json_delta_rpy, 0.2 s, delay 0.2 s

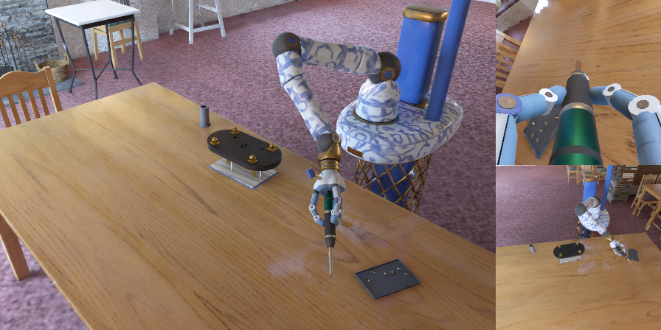R 534 173 117, 64 57 -51, -17 -55 -82, 22, tips 0 -22 146, 17 10 146, -13 7 146. Base. Camera 1382 713 933, -59 -60 -54, -72 70 0

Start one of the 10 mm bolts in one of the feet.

{"arm": {"position": {"x": 20.0, "y": -28.9, "z": 14.3}, "rotation": {"roll": -2.8, "pitch": 2.6, "yaw": 0.3}, "grip": 0.05}}
